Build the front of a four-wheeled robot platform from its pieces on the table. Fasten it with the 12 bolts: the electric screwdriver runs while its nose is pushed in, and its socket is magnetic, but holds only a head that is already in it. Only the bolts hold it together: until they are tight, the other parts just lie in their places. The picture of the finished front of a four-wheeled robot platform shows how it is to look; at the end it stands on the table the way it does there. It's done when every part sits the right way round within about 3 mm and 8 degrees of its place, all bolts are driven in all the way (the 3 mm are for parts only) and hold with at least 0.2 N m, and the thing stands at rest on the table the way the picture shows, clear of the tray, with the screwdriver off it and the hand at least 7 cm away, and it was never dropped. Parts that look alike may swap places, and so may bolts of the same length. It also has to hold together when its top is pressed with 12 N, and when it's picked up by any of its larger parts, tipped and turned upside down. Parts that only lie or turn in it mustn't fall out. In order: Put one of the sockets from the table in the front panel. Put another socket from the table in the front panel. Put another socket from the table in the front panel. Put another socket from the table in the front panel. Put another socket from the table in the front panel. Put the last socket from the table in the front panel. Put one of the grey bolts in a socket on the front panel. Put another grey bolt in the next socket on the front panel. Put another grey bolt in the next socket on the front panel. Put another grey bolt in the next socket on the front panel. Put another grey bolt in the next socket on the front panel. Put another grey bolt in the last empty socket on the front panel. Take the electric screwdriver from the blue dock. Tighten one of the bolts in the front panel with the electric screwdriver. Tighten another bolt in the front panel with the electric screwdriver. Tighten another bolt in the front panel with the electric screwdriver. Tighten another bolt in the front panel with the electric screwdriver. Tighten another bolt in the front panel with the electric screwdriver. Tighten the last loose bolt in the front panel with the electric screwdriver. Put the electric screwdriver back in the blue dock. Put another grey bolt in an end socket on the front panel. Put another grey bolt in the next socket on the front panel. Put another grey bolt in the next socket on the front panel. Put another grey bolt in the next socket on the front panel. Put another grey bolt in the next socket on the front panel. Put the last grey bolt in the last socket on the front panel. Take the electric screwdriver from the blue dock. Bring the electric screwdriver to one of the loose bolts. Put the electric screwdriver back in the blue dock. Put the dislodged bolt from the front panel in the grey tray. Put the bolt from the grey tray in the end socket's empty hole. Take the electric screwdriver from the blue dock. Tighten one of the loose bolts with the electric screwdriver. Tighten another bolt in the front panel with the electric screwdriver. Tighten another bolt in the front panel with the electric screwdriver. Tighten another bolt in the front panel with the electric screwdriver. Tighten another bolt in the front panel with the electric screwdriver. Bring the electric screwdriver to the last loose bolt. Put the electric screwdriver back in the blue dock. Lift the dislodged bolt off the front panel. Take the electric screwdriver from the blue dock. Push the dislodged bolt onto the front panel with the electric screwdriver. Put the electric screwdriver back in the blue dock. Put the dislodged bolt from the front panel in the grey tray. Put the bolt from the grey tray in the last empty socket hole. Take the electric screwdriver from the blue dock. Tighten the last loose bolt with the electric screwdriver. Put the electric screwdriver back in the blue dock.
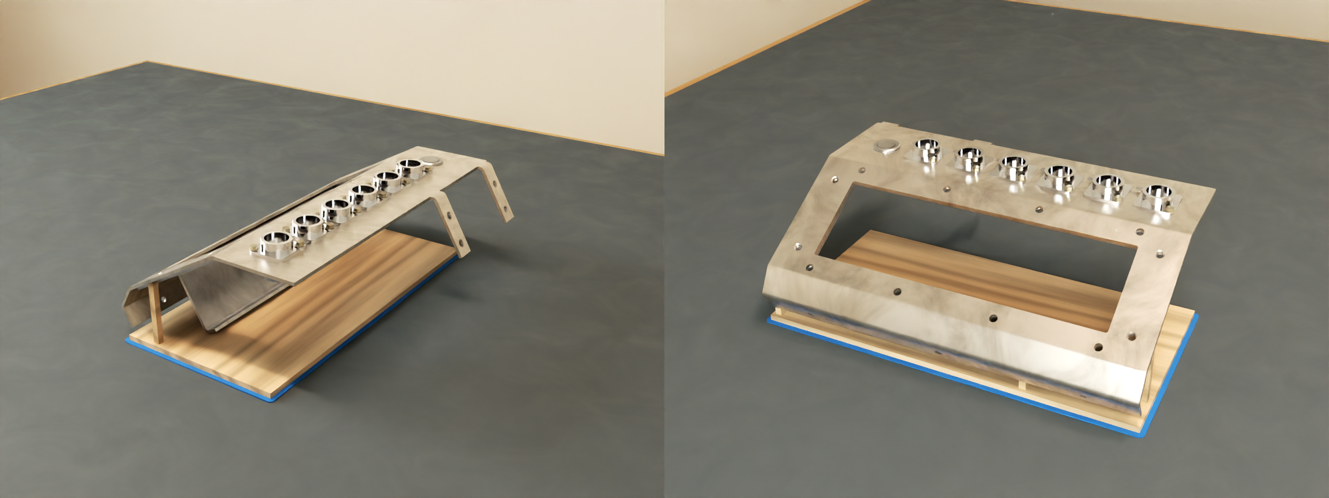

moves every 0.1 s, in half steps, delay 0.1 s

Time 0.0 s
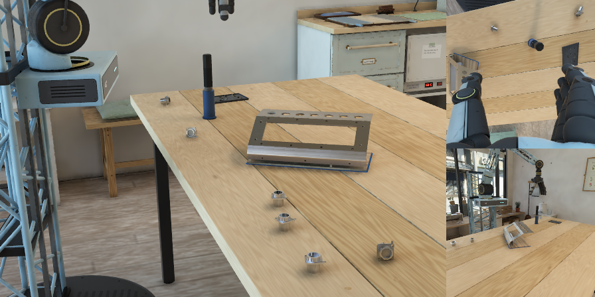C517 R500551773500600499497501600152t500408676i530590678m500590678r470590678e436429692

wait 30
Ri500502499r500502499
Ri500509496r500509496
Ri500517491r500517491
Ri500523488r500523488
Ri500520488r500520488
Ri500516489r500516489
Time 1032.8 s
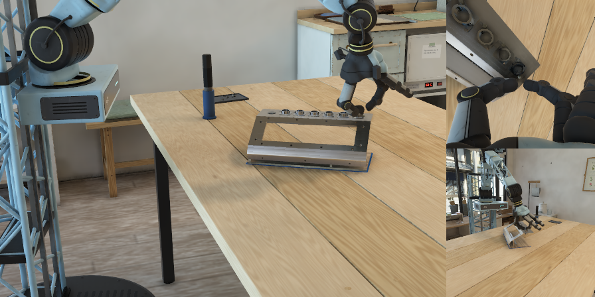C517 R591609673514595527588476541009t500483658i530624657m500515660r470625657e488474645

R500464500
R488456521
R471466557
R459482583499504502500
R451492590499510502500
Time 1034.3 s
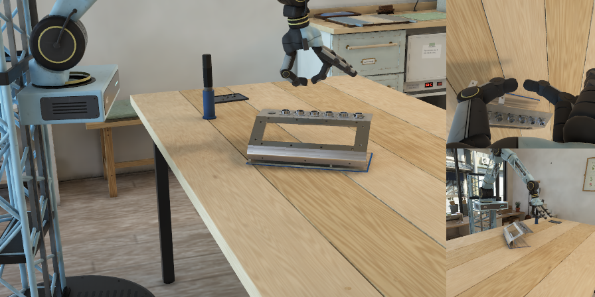C517 R560601729519598510598481499009t500483658i530624657m500515660r470625657e470456681

R460498582496530505500
R458500585496530505500
R457498586495532506500
R457500589495534506500
R454500595495536506500
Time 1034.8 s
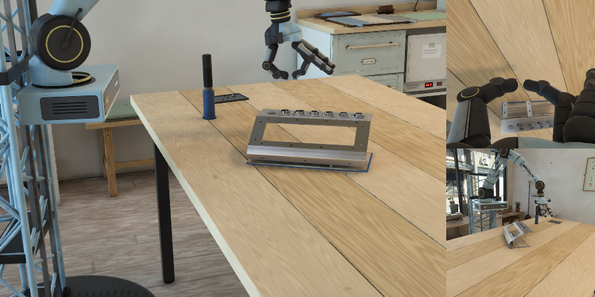C517 R549601751515599501594486470009t500483658i530624657m500515660r470625657e465456700

R450502594496538507500
R451500592496538507500
R454498592496538507500e488522561
R456498593496536507500
R456500591499536507500
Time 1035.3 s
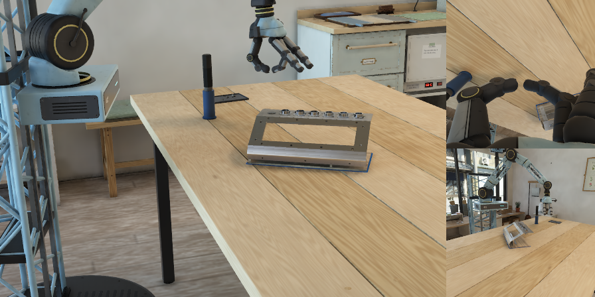C517 R535601777508599493578489439009t500483658i530624657m500515660r470625657e460461720

R451502590499536507500
R453502591499534507500
R454502589501532508500
R454500589502532507500
R453498591502532507500
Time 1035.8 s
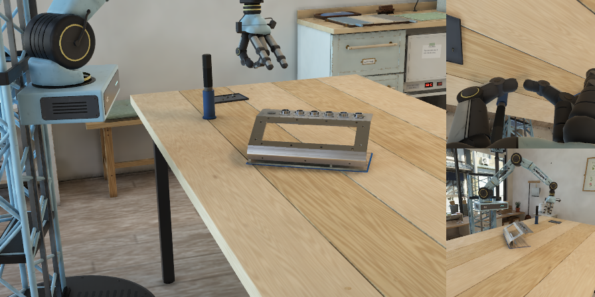C517 R523601801499600491555493417009t500483658i530624657m500515660r470625657e457468735

R450498594502528507500
R451498592502526507500
R453496591503526505500
R456498591503524505500
R455508588502522504500
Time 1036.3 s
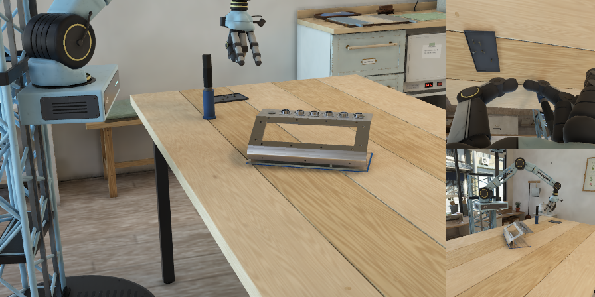C517 R509600826491599494531497405009t500483658i530624657m500515660r470625657e453477748

R455518585503518503500
R457538573503512503500
R466560560
R479584537
R490596518
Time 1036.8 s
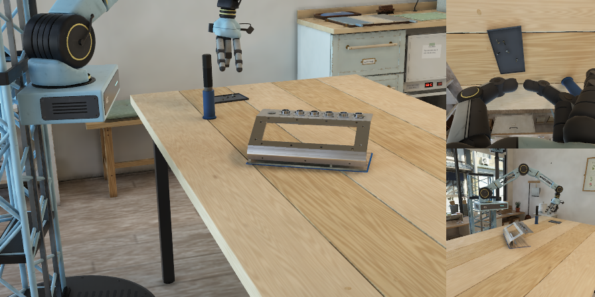C517 R498611846488599495520498402009t500483658i530624657m500515660r470625657e450489760

R499598504e520548520
R502594501
R500572500
R497546500
R498520499
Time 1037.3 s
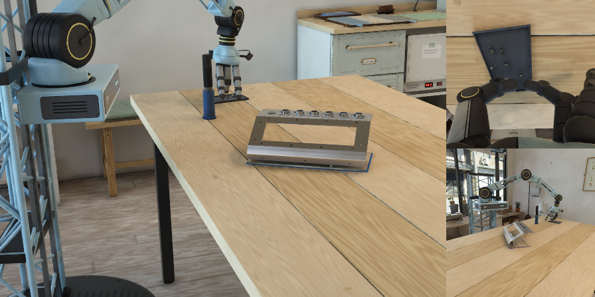C517 R498634847488599496520498402009t500483658i530624657m500515660r470625657e454503767

hold
hold
hold
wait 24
Rt500501500m500499500
R501506498m500498499
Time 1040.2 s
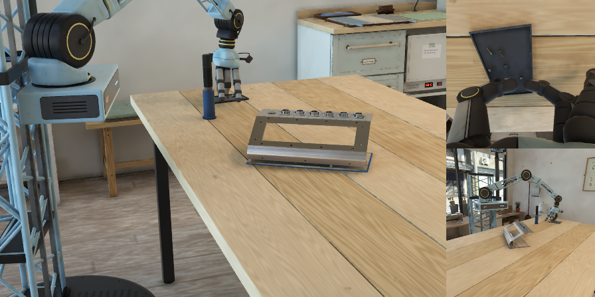C517 R498635847488599496520498402009t500483658i530624657m500515660r470625657e454504767

R501514498500502500500t500502500i500496504m500497499r500497502
R501518498i500494505r500496503
R501514498i500493506r500496503
R501510498i500503497m500500501r500503497
R501506498
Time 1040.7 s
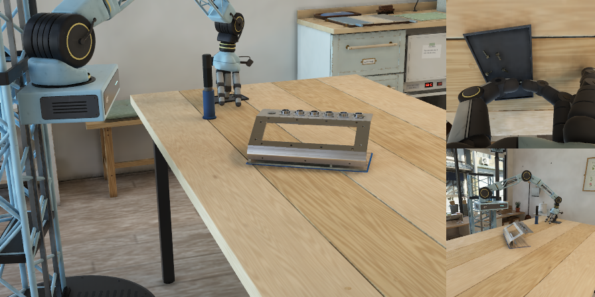C517 R498639847488599496519498402005t500485658i530618662m500513660r470620660e454506768

R500504500
R500502500
Rm500501500
hold
Rm500501500
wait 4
Rm500501501
Rt500501500m500500501
Rt500505500m500496500
hold
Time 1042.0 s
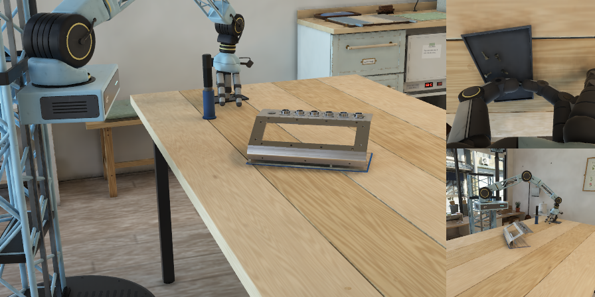C517 R498640847488599496519498402005t500485658i530625657m500513660r470624657e454507768

Rt500505500m500495500
Rt500500499m500499500
Rt500500499i500496503m500498499r500497503
Ri500494505r500496503
Rt500502499i500494505m500497499r500495504
